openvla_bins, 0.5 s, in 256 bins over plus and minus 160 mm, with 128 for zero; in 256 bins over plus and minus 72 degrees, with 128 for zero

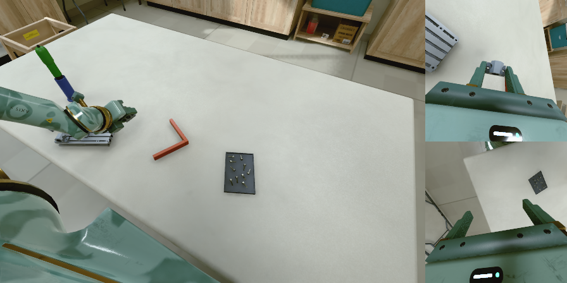R 309 9 166, 0 61 80, -87 -40 30, 110. L -285 -88 701, 19 -19 96, 81 -52 -26, 41. Base. Camera 604, 0 -61 -79

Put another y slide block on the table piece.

128 128 128 128 128 128 255 59 123 157 128 111 164 72 128 128 128
